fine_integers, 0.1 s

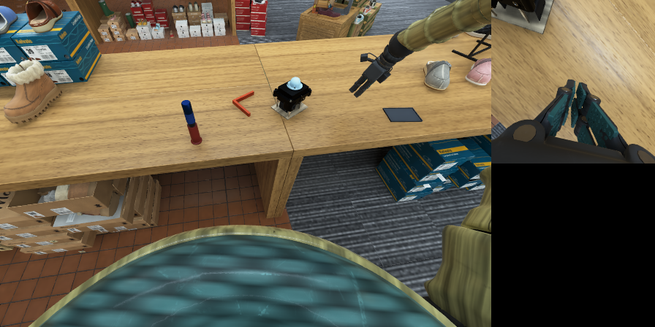R 941 -443 120, 23 21 -95, 68 -74 0, 6. Base. Camera 123 4 655, 59 3 -81, 6 -100 0
94053,-44290,12000,-27903,-10866,-4435,604,0,0,0

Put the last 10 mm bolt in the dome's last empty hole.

94420,-42738,12657,-29011,-8715,-4156,594,-16,0,1
